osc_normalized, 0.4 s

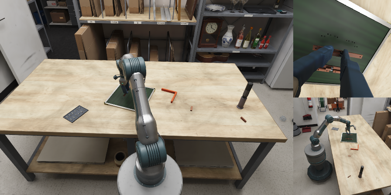R 674 191 64, 17 -5 -98, 95 -25 18, 23. Base. Camera -472 14 926, 77 2 -63, 3 -100 1

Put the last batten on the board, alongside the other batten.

[0.036, 0.094, -0.096, -0.003, -0.008, -0.069, 1.00, 0.000, 0.000, 0.000]
